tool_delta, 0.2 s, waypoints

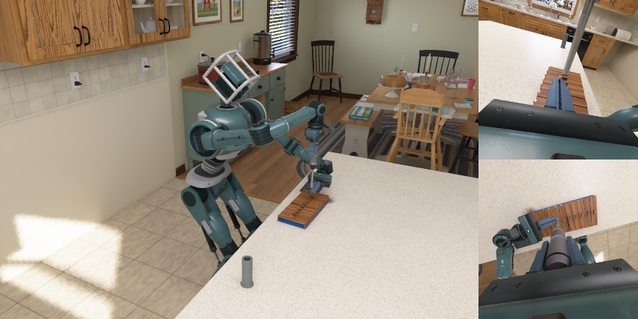R 337 689 1710, 0 100 0, -54 0 -84, 33. L 350 886 1719, -46 19 -87, -89 0 47, 2. Base. Camera 985, 0 39 92, 100 0 0

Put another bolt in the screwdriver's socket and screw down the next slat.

R500500499500500500468 L501500502500500500499 B500500500
